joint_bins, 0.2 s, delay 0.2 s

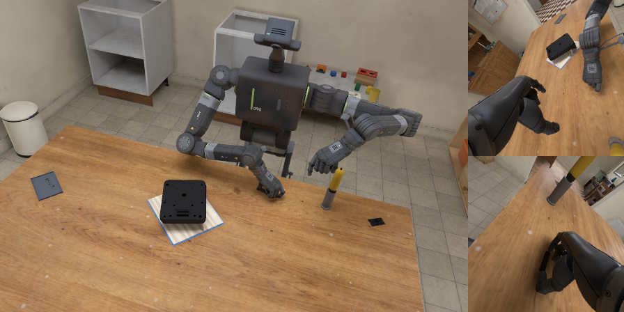R joints 41 17 -73 114 41 -68 2, 282 97 1, 0 0 -100, 16 99 0, 32, tips 16 15 108, 16 79 109, 6 44 74, -10 40 66, -21 39 59. L joints 101 80 -78 119 113 -70 -20, 381 271 287, 1 -1 -100, -50 86 -2, 52, tips 15 -1 124, 15 -92 125, 7 -44 74, -10 -40 66, -21 -39 59. Torso joints 264. Base. Camera 1382 169 1126, -75 -17 -65, -28 96 7

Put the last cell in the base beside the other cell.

128 128 128 128 128 128 128 60 128 129 128 128 126 128 128 128 128 128 128 128 128 128 128 128 128 128 128 128 128 128 139 128 128 128 128 128 128 128 128 128 128 128 128 128 128 128 128 128 128 128
